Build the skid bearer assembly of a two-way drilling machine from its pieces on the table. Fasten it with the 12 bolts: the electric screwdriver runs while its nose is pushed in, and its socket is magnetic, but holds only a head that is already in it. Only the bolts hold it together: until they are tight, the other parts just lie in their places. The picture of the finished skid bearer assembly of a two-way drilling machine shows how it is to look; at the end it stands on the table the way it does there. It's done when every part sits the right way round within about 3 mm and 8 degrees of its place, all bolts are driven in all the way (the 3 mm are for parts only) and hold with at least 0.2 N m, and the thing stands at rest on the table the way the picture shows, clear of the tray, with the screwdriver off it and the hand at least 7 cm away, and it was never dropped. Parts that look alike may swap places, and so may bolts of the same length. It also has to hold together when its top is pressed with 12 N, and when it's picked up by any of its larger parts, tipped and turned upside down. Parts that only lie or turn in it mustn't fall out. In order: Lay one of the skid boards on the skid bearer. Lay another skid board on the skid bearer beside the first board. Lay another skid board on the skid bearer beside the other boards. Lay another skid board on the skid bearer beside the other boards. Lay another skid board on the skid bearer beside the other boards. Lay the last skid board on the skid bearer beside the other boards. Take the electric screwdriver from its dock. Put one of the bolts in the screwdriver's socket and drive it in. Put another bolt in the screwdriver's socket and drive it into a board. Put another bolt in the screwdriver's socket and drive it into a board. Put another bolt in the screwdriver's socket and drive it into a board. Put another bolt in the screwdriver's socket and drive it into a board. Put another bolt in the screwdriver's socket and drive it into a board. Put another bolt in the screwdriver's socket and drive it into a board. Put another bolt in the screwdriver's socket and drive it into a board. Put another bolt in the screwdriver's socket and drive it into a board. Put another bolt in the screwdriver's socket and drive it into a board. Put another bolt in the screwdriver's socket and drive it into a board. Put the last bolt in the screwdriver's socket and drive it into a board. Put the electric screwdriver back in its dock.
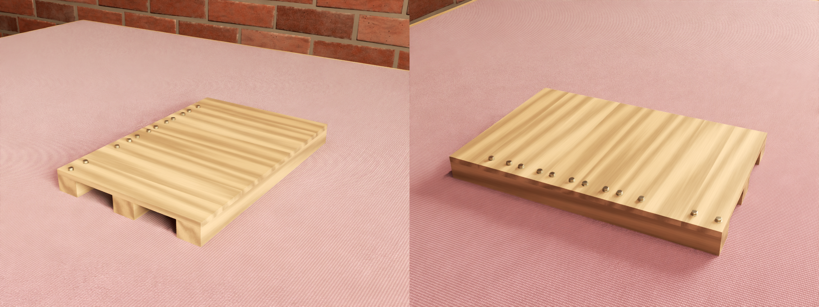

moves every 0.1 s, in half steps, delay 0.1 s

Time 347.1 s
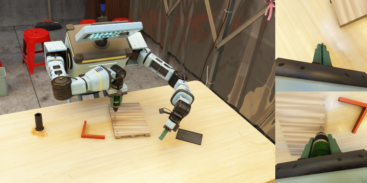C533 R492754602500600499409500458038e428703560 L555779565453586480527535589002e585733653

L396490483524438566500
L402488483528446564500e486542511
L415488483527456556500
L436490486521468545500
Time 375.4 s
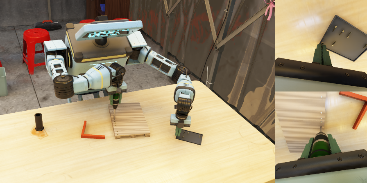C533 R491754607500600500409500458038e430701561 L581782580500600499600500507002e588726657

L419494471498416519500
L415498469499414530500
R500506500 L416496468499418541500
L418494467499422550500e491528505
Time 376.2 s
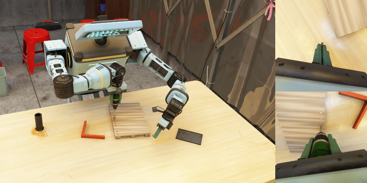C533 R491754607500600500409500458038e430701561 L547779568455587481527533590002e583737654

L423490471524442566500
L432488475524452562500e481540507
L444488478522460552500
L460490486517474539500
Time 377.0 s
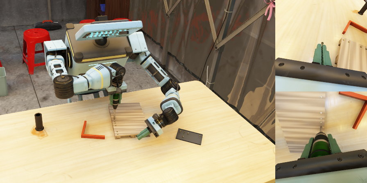C533 R491754607500600500409500458038e430701561 L525775559422550464458500591002e576751656

hold
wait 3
R500504500
R500500500
R495498497503500495500
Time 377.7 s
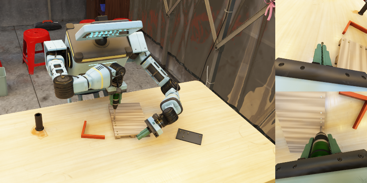C533 R491754607500600500409500458038e430701561 L525775560422550464458500591002e576751656

R485498493506500487500
R476500489510500478500
R471502487514500474500
R468502488515500472500
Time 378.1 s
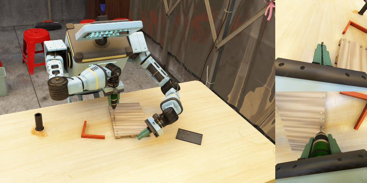C533 R489753606510599504410511458038e421704558 L525775560422550464458500591002e576751656

R468502488513500473500
R474500490510500478500
R484496492509500486500
R491492496506500492500
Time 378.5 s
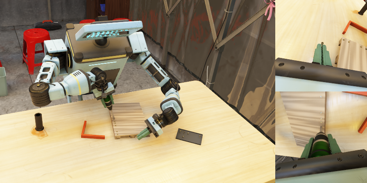C533 R482755603530594514414533460038e400712556 L525775559422550464458500591002e576751656

R498490499
R500492500
hold
hold
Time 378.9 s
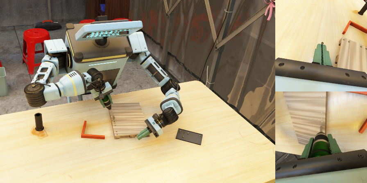C533 R481753603534593516416537461038e396713556 L525775559422550464458500591002e576751656

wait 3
R500496500
R502490496e498488499
R508482488
R517474473
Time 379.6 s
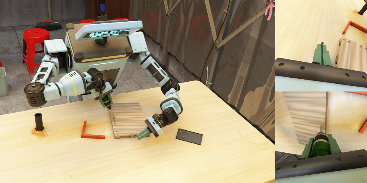C533 R481753602533593516416537461038e396712556 L525775559422550464458500591002e576751656

R527472455
R541474435
R550476422499500497500
R553478414e525488498
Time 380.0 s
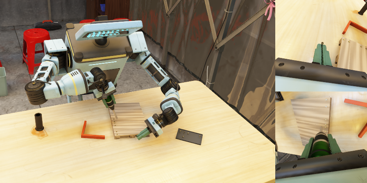C533 R487747593533593516416537461038e398709556 L525775559422550464458500591002e576751656

R555480411498500499500
R557478414
R558476417
R558482419e552486506
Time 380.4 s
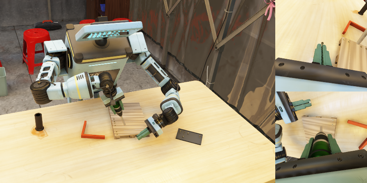C533 R499743574534593516416537461038e406707556 L525775559422550464458500591002e576751656

R552486425
R544492439
R531502457
R518504475
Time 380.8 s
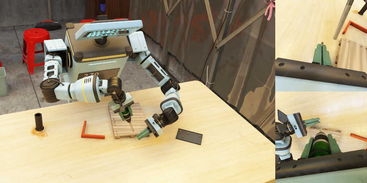C533 R511741557534593516416537461038e419705558 L525775559422550464458500591002e576750656

R508504488
hold
hold
hold
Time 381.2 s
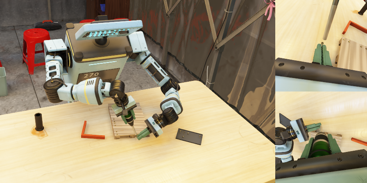C533 R513741554534593516416537461038e420706558 L525775559422550464458500591002e576750656

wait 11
R500500500
R503504499
R503506499
R504506500
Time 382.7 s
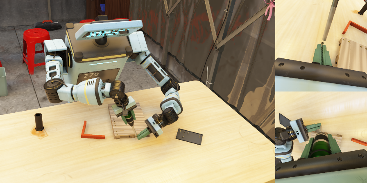C533 R513743554534593516416537461038e420706558 L525775559422550464458500591002e576750656

R504506502
R504506502
R502504501
R501502503
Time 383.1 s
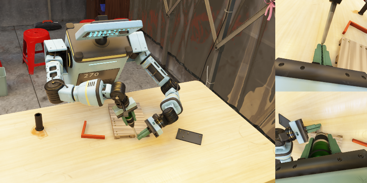C533 R514744554534593515416537461038e421707558 L525775559422550464458500591002e576750656

hold
R501498503 L500498500
R502496501
R501498498
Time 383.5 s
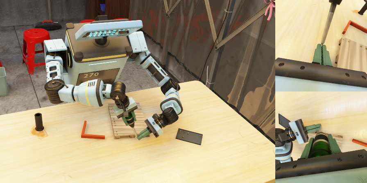C533 R514744554534593515416537461038e421707558 L525775560422551464458500591002e576750656

R500500496
R499500497
R498500499496492498500
R499502502484458492500e498498499
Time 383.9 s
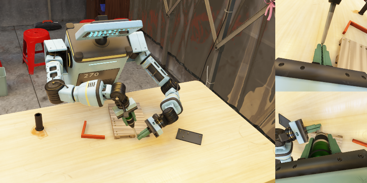C533 R514744554534593516416538460038e421707558 L525775559422551464458500591002e576750656

R501502503471422487500
R503502503466408484500
R504502502466408484500
R502502501466406484500e502502501
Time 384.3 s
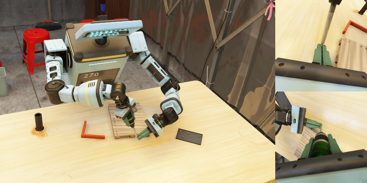C533 R515744554534593516456530416038e421708558 L525775560422551464458500591002e576750656

R500500500469414486500
R500500500480448491500
hold
hold
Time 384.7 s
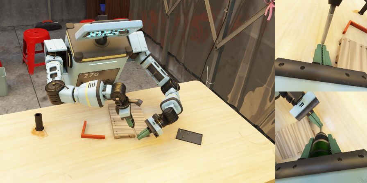C533 R515745554534593516504515401038e421709558 L525775559422551464458500591002e576750656

hold
hold
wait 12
L499500502500500500515
hold
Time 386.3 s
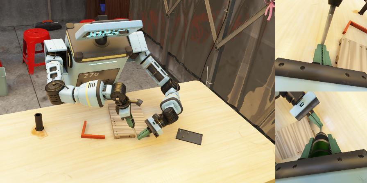C533 R515745554534593516504515401038e421709558 L525775559422551464458500591002e576750656

hold
hold
hold
hold
R499494502 L504498500
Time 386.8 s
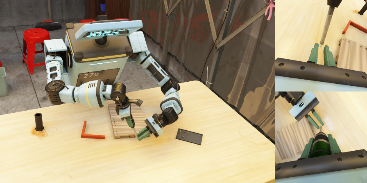C533 R515745554534593515504515401038e421709558 L525775560422551464458500591017e576750656

R497490503500502500500 L512496503499500497500
R490484511501508503500 L529494509494506489500
R482484525503516508500 L548496516489514475500
R475486544505526513500 L570500521484522458500
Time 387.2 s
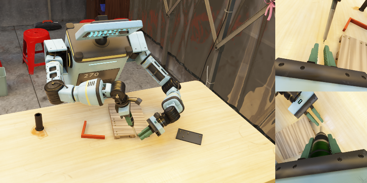C533 R513743557532594514497516401038e420707558 L531774561425556465463508592017e578748657

R471494564508536517500e488480497 L589506526480534442500
R468500578507544519500 L606510527478544433500
R467506586506548520500 L614514531481552427500
R465506590505550522500 L611516532488558426493
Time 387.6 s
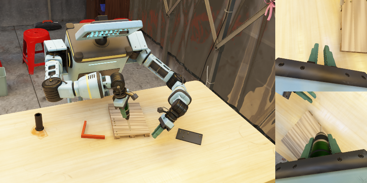C533 R506743573523597509464517408038e418704557 L553776567450582474503532595017e585738659

R463506593503552521500e516478503 L613514532494564427500
R463506593502552521500 L613508532501568432500e515452491
R462506591502552521500 L611504532508570435500
R467504586499552517500 L614498526512570441500
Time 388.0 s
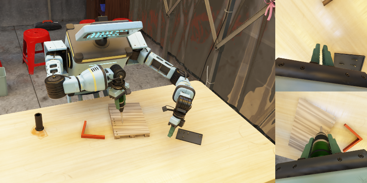C533 R499744591512599504433511426038e421700558 L575778573483598487555520581009e588731658

R467512580499548517500 L609508531516572452500
R474508565499540513500 L610500529515574463500
R481510551498530510500 L608498528515574476500
R488510532499520506500 L596498525512568488500e512478512
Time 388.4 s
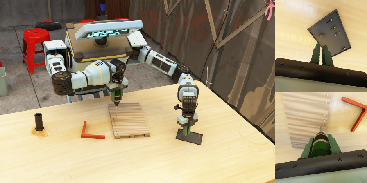C533 R493747606502600500412502452038e428696561 L599778580512599498591490540009e589724658

R493510515 L583502521509562495500
R497506505500502500500 L566502515508550497500
L544500509505534498500
R500498500 L524500505503518499500
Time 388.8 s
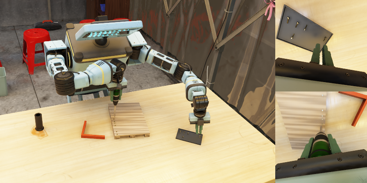C533 R491749610500600500409500458038e431697562 L616779584515599499599485498009e591721660

L510500502
L502500501500502500500
hold
hold
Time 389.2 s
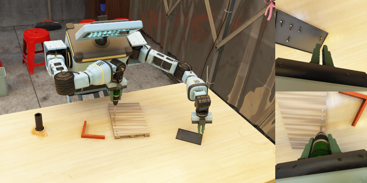C533 R491749609500600500410500457038e431697562 L618779584515599498599485493009e591720660

hold
hold
hold
hold
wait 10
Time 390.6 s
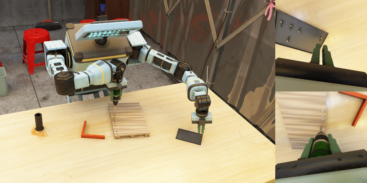C533 R491749609500600500410500457038e431697562 L618779584515599498599485493009e591721660

hold
hold
hold
hold
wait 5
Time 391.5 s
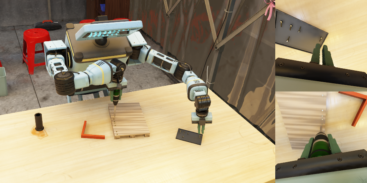C533 R491749609500600500410500457038e431697562 L618779584515599498599485493009e591721660

R499498502
R494500508
R490500511
R492502507
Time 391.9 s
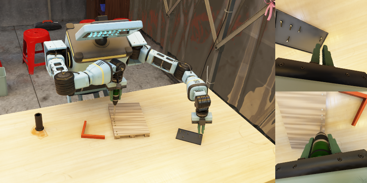C533 R491749611500600500409500457038e431697562 L618779584515599498599485493009e591721660

hold
R500502500
R500502500
R500502500
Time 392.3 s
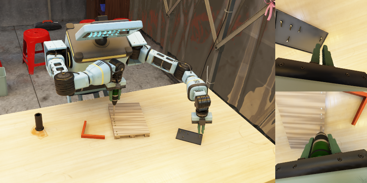C533 R490750611500600500410500457038e431697561 L618779584515599498599485493009e591721660

R500502500
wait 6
R498502499
R497500497
hold
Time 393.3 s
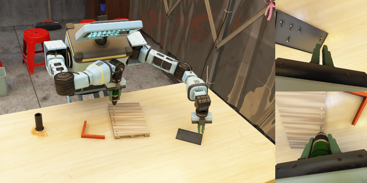C533 R490750611501600500410500457038e431697561 L618779584515599498599485493009e591721660

R499500497
hold
hold
R500498500
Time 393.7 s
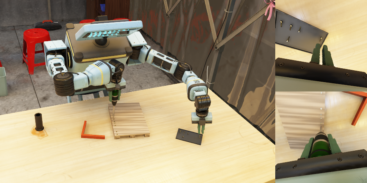C533 R490750611500600500410500457038e430698561 L618779584515599498599485493009e591721660

R502500501
hold
R502500501
hold
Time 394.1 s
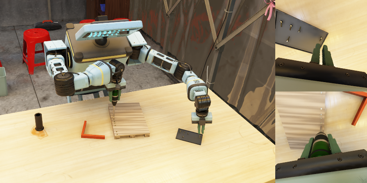C533 R490751611500600500409500457038e430698561 L618779584515599498599485493009e591721660

hold
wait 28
R500500500 L500504500500502500500
R500502500 L500510500501506503500
R500504500 L500520500501508503500
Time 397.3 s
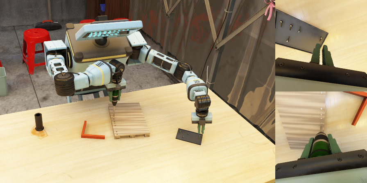C533 R490751611500600500410500457038e431698561 L618779584515599498598485491009e591721660

R500504500 L500532500500512504500
R500504500 L500536500500512504500
R500504500 L500532500499508502500
R500506500 L500522500500504500500
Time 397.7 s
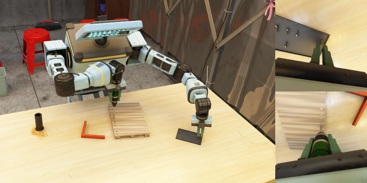C533 R490752611500600500410500457038e431699561 L618786584512599498598488484009e590724659

R500510500 L503512499
R500510500
R500508500 L500502500
L500502500500500500503
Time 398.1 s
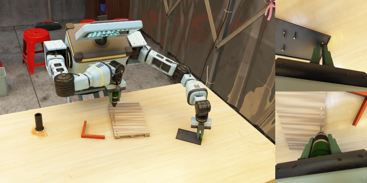C533 R490753611500600500410500457038e431699561 L618788584512599498598488483009e590725659

L500502500500500500503
L502502501500500500496
hold
hold
